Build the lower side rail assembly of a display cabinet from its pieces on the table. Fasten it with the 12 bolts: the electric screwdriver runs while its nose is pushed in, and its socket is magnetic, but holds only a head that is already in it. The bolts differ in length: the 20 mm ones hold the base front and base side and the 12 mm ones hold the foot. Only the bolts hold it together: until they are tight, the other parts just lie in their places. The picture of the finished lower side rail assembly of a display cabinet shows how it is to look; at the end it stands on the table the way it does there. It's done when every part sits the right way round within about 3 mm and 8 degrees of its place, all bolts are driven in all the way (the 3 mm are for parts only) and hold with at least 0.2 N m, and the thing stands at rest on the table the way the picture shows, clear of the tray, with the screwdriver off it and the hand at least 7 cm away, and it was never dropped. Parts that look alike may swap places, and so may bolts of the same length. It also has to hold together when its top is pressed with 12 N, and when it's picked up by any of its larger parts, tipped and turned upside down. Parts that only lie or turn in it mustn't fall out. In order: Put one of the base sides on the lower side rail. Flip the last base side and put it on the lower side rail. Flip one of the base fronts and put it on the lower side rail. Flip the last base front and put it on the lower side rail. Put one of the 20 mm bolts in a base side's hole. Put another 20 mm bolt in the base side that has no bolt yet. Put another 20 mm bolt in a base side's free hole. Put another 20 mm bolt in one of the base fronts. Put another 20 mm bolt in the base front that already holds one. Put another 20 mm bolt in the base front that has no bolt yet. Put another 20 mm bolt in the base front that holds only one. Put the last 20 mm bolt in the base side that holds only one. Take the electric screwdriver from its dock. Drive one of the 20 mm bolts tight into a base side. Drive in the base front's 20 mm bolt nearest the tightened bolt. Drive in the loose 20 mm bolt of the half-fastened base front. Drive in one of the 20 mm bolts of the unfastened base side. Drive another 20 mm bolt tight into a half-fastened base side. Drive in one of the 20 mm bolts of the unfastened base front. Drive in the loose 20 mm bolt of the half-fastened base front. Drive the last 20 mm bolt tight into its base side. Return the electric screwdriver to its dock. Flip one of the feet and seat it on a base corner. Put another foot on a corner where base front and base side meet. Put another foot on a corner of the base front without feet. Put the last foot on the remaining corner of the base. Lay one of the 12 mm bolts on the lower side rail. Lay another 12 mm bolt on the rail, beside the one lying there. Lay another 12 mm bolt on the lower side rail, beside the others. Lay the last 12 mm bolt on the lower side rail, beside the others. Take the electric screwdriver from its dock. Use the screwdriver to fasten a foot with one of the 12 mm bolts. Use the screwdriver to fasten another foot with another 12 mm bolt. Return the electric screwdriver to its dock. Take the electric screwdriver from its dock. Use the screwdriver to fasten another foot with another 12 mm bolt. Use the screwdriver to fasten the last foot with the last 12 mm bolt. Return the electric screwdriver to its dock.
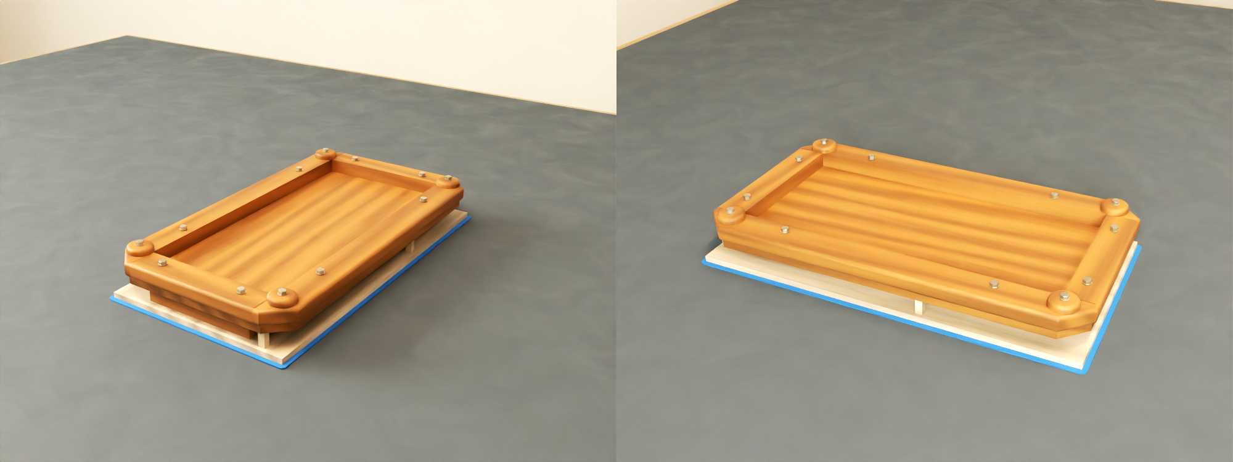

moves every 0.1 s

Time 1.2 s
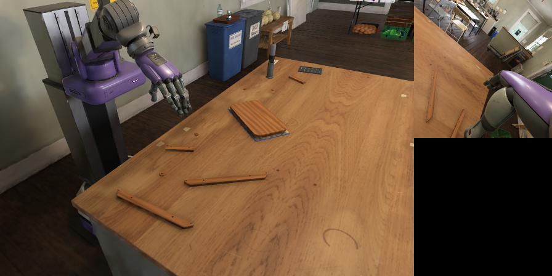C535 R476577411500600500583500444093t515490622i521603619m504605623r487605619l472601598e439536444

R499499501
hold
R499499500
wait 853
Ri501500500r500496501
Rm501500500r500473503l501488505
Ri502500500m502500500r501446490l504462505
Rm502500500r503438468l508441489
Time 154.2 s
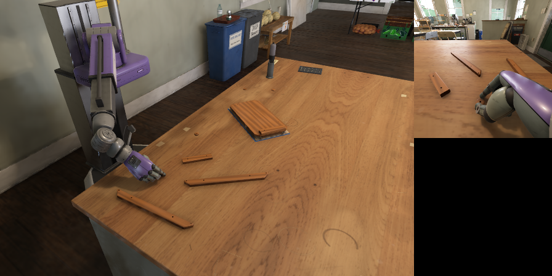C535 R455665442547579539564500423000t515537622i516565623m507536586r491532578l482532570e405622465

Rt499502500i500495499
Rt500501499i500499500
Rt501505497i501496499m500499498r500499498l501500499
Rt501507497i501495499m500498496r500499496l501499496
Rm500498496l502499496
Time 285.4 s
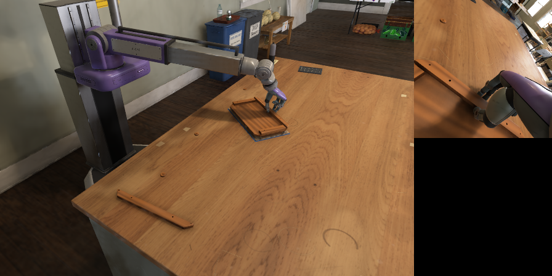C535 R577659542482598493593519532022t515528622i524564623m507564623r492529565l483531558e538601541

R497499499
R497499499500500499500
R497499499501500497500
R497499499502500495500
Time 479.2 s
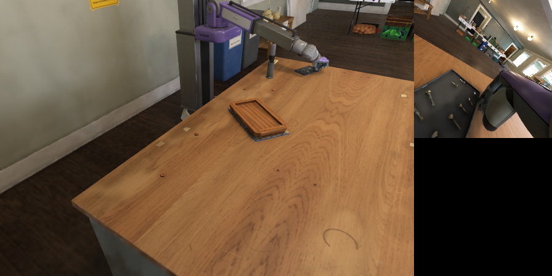C535 R683667684522596516579472555000t521544580i518549619m506537586r491531578l480532571e634621675

R495501516500489500500
R494500516500488500500i501496499
R494501516500488501500
R493501515501489500500i500498499
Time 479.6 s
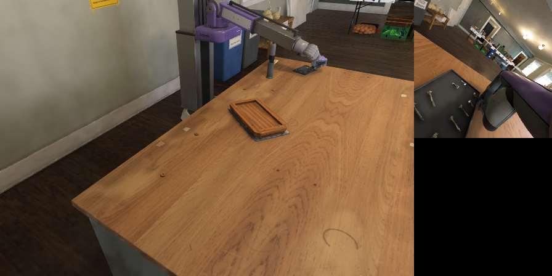C535 R681667690520596519569473567000t521544580i518547618m506537586r491531578l480532571e637621676

R493500514501489500500i500501500
R492500514500489500500
R492500514500488501500i500501500
R491501514500488501500i500501500
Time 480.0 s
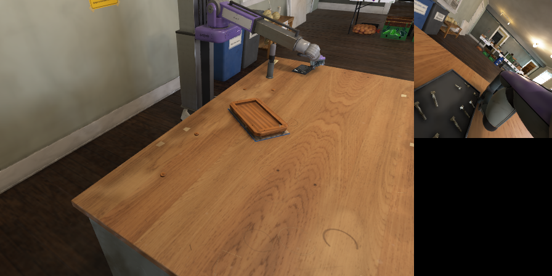C535 R679667694516596522558473577000t521544580i518549619m506537586r491531578l480532571e639621677

R491501514501489500500
R490500514501489500500i500501500
R489500513500489500500
R489501512500489501500
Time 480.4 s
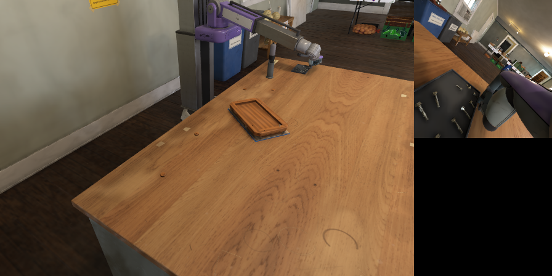C535 R676667699514596524546472585000t521544580i518550619m506537586r491531578l480532571e641621678

R488501512500488501500
R488500512500488500500
R488500511500489500500
R488501511500489500500
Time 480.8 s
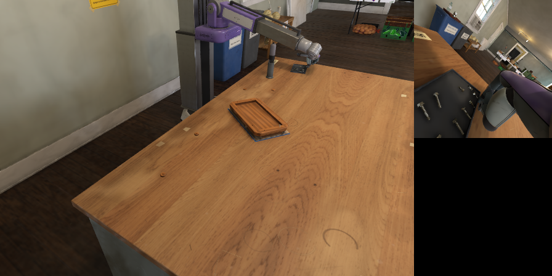C535 R672667703509596526532473591000t521544580i518550619m506537586r491531578l480532571e643621680

R487501510501489501500
R486500510501489501500
R486500509500489500500
R487500508500488500500i500499499
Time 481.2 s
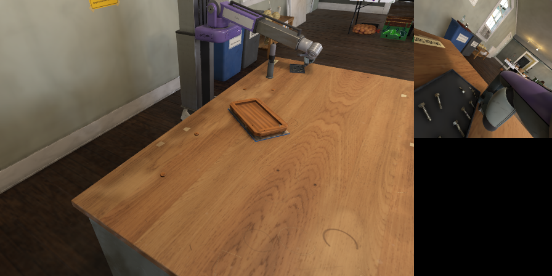C535 R667667707506596527518472594000t521544580i518550619m506537586r491531578l480532571e644621683

R488500507500490501500
Ri500498499
R495501502500498500500
hold
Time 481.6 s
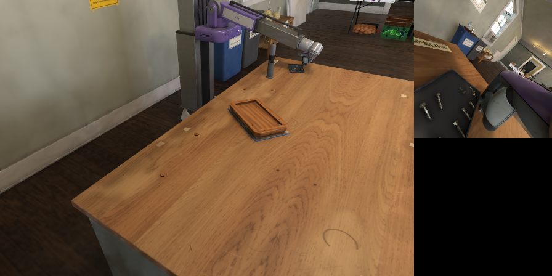C535 R665667709503596527512472595000t521544580i518550619m506537586r491531578l480532571e645621684

hold
Ri500497499
R498500500i501496498
R500498500i501495498
R502494499i501494498
R502489499i501494498
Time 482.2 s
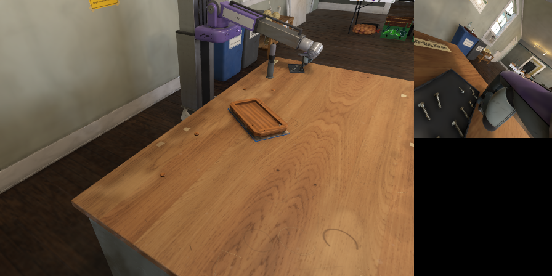C535 R666666708503596527512472595000t521544580i518546618m506537586r491531578l480532571e646620684

R501485500
R500483500i499503501
R500485500
R499491500i499504502
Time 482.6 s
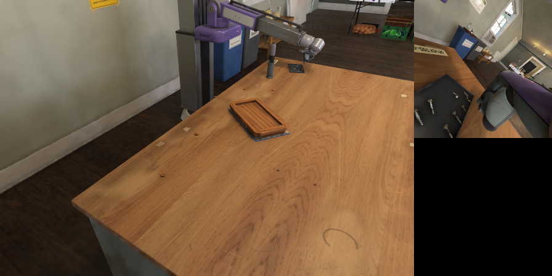C535 R666660708503596527512473595000t521544580i518546618m506537586r491531578l480532571e647615683

Ri500501501
Ri500501501
Ri500502501
hold
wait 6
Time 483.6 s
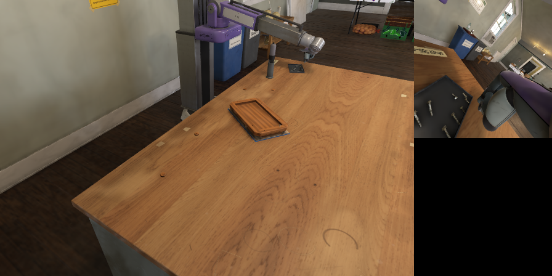C535 R666660708503596527512472595000t521544580i518550619m506537586r491531578l480532571e646615684

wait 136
Rt500501501i499502501
Rt499498513i498514503
Rt496482533i497532504l501500500
Rt495462538i498541500
Rt496452527i500537497l501500500
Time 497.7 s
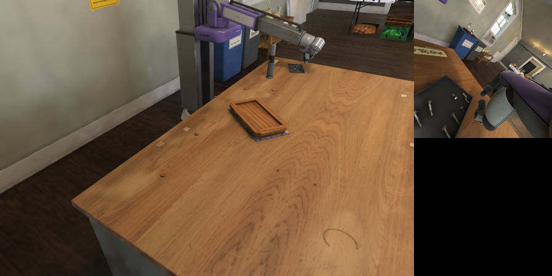C535 R666660708503596527512472595014t518529612i515579623m506537587r491531578l481532571e646615684

Rl501500500
Rt499481501i500512497
Rt499491499
hold
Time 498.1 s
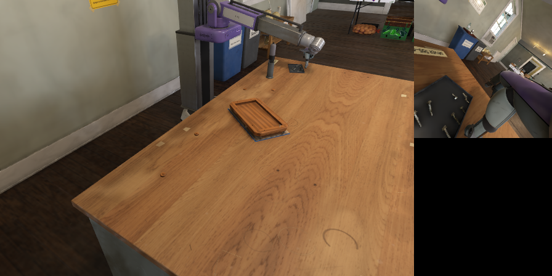C535 R666660708503596527512472595062t515493622i515603619m506537587r491531578l481532571e646615684

hold
hold
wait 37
R499493500t500505500i500497501
R499483500500502500500t500508500i500494502
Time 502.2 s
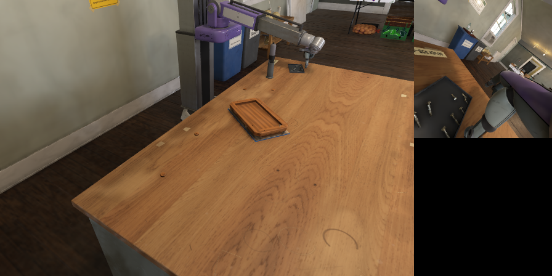C535 R666658708503596527512472595061t515493622i515602619m506537587r491531578l481532571e646614684

R498479500500507500500t500511500i500492502
R495487499499517501500t500510499i500490502
R492497499498526502500t500510494i500491499
R491501498498531501500t500511488i500491495
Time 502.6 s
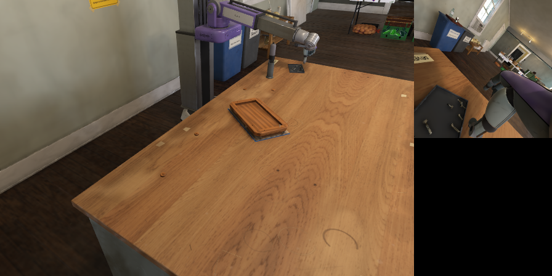C535 R665654708508597524538475589041t515507618i515590620m506537587r491531578l481532571e638609685

R491501498498532501500t501510487i500491489
R492499498498532502500t501510490i501491486
R492497498498533502500t501509493i501491489
R492495499498533502500t501510496i501490494
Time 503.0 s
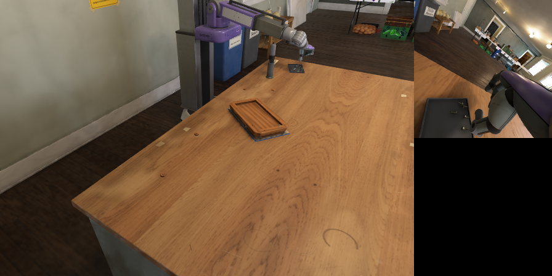C535 R662654706514598517574478564023t517520606i516578606m506537587r491531578l481532571e621607693

R492495499499533502500t501510497i501490498
R492496499499533502500t501511499i502490500
R492498498499534502500t500510499i501490499
R492499499499533502500t500507500i501490499
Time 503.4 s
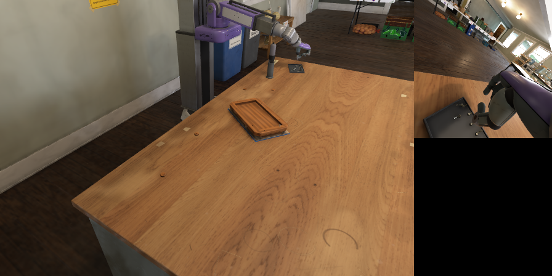C535 R660653705517598509595481523004t517532604i518565605m506537586r491531578l481532571e609605706

R492500498499533502500t500504500i500495499
R493500498500533503500
R493499498500533503500t500498499i501495498m500499499r500500499l501500499
R493499498500533502500t501505496i502488494m500498496r500499496l502500497
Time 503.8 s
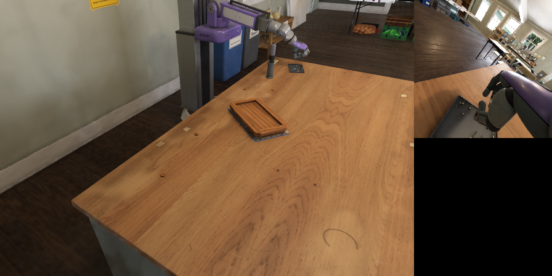C535 R657653704515599503596486478000t518534603i519559603m506536586r491531577l481532570e603603720

R493499497500533502500t502513492i504483489m500498496l502499496
R493499497501533502500t502515492i503487491m500498496r500499496l502500496
R494499497501533502500t499497502i498509505m500501503r500501503l500501502
R494499497501534502500m500501503r500501503l500501502
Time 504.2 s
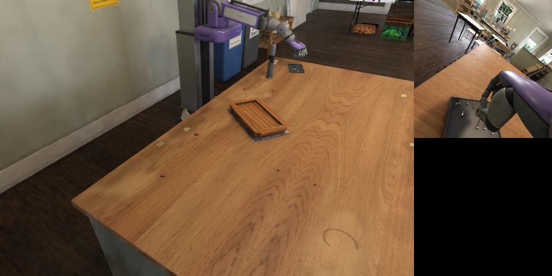C535 R654653703513599499577489437000t518540601i520554601m506535584r491531576l482532568e603602731

R493499497501534502500t499495503r500501503
R493499496501534501500m500501502l500501502
R493500496501533501500t500499502
R493501497501534501500t500500501
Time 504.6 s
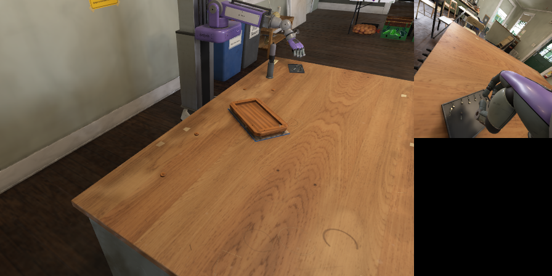C535 R652653702511599497540492409000t517536604i519560604m506536586r491531578l482533570e609601739

R494502497501527501500
R497501498500515501500
hold
hold
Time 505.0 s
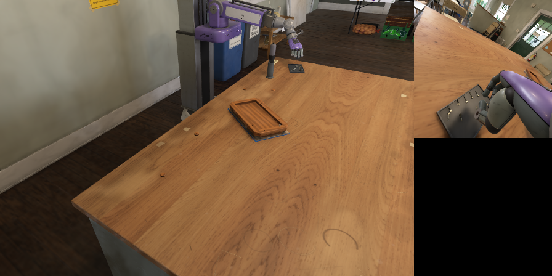C535 R651653701509599495522493403000t517536604i519560604m506536587r491531578l482533570e614602741

R499499500500500500500
hold
R498501499500505500500
R496505498501517500500
R495508498502527500500
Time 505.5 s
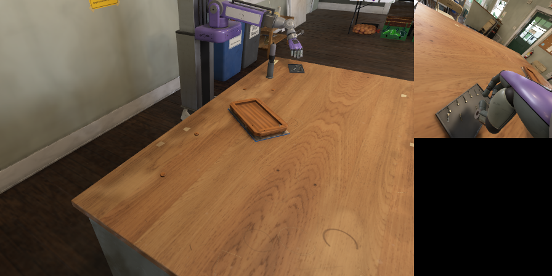C535 R650654701509599495512494401000t517536604i519560604m506536587r491531578l482533570e616602742

R494509498502532499500
R493509498502533499500
R493508497502533499500
R493508497502532499500
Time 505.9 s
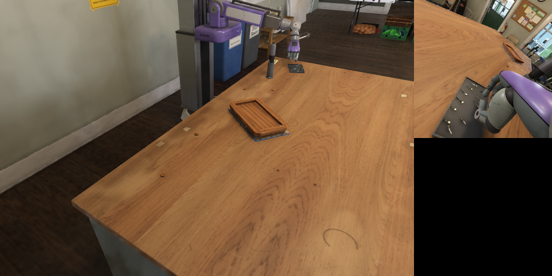C535 R647658700508599494467497406000t517536604i519560604m506536587r491531578l482533570e626605741

R494509497502528499500
R496511498501522499500
R497512498501513499500
R498514499501506500500
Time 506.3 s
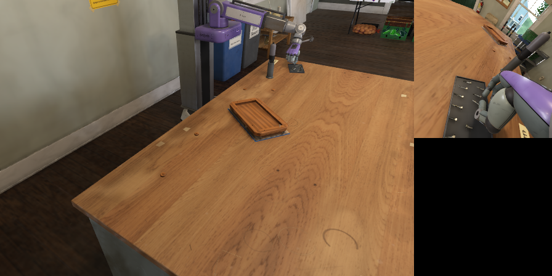C535 R646663699509599493440500420000t517536604i519560604m506536587r491531578l482533570e633609737

R498515500
R499513500
R500507500
hold
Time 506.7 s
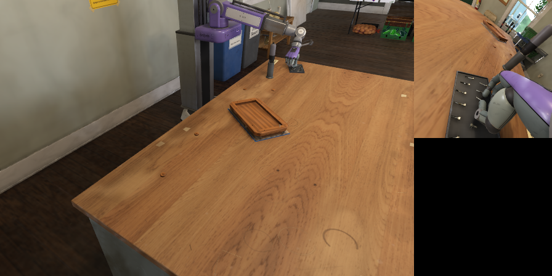C535 R646668699508599494438500421000t517536604i519560604m506536587r491531578l482533570e634613737

hold
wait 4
R498501500500502500500
R498503500499504499500
R499504500499504499500
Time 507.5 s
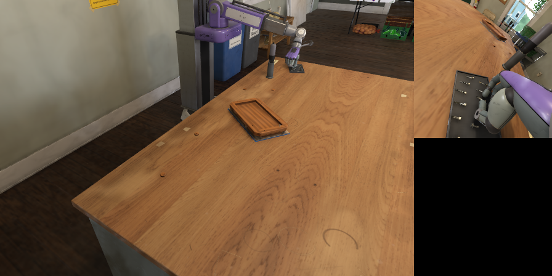C535 R646669699508599493436500423000t517536604i519560604m506536587r491531578l482533570e634614737

R499505500500502500500
R499504500
R499504500
R499503500t500499501
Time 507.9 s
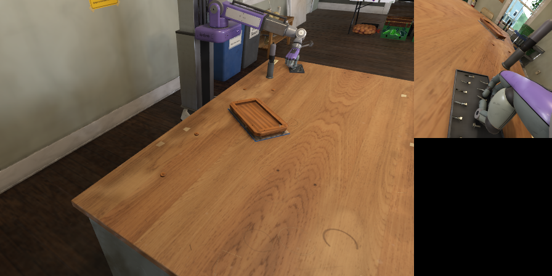C535 R646670699508599493435500424000t518537603i519560603m506536587r491531578l482533570e635615737

R499502500
Rt500499502
Ri500500501
R499501499t500500501
Rt500502500i500498500m500500499r500499498l501499500
Rt500505498i501495498m500498496r500499496l501499497
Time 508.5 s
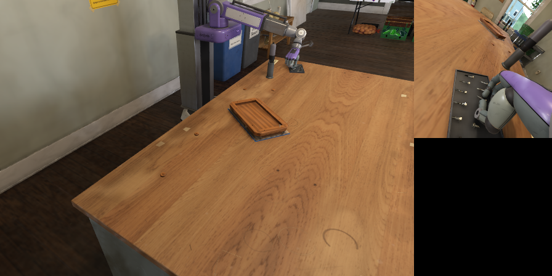C535 R645670699508599493435500424000t518538603i519558603m506536586r491531577l482532569e635615737

Rt500506498l502499496
R500501500i501496498m500498496r500499496
Rt500503500m500498496r500499496l502500496
Rt500501501i500499500m500498496r500499496l501499496
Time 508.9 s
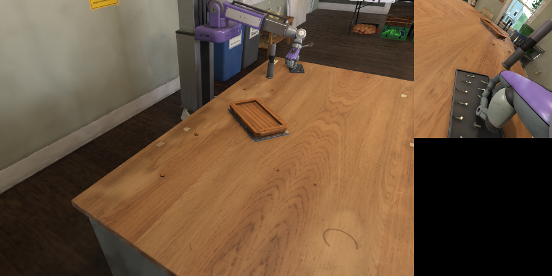C535 R646670699508599493435500424000t518542601i520554601m506533581r492530573l483531564e635615737

R499501500i500499500m500499496r500499496l501499496
Rt500501500m500500497r500499496l500500498
Ri500498500m500500497r500500496
hold
Rt500502500m500500498
